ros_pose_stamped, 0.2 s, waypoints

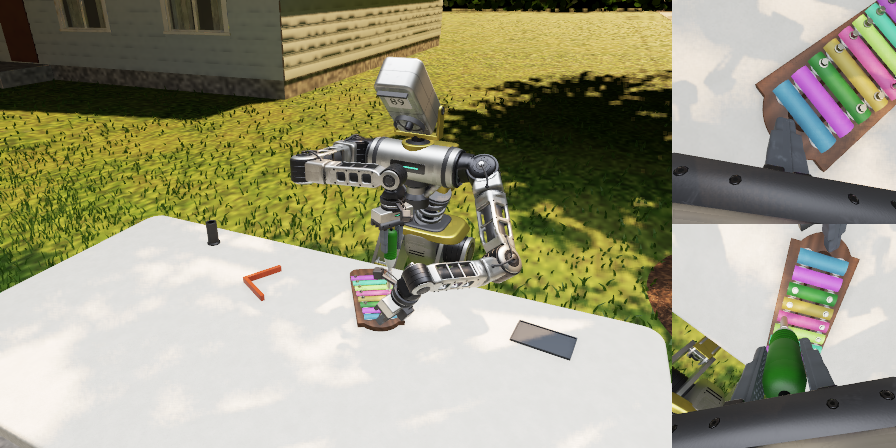R 341 66 174, 0 0 -100, 89 -45 0, 36. L 483 114 29, -12 -52 -85, -97 23 0, 0. Base. Camera 1456 612 835, -75 -50 -43, -54 84 -2
right_pose: {position: {x: 0.3409, y: 0.0657, z: 0.1745}, orientation: {x: 0.850, y: 0.526, z: -0.002, w: 0.001}}
right_gripper: {position: 0.0361}
left_pose: {position: {x: 0.4834, y: 0.1145, z: 0.0295}, orientation: {x: 0.595, y: -0.754, z: 0.174, w: 0.218}}
left_gripper: {position: 0.0000}
base: {forward: 0.0000, left: 0.0000, turn_left: 0.000}

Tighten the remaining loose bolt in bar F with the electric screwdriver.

right_pose: {position: {x: 0.3419, y: 0.0654, z: 0.1717}, orientation: {x: 0.851, y: 0.526, z: -0.002, w: 0.001}}
right_gripper: {position: 0.0261}
left_pose: {position: {x: 0.4831, y: 0.1147, z: 0.0255}, orientation: {x: 0.596, y: -0.754, z: 0.171, w: 0.217}}
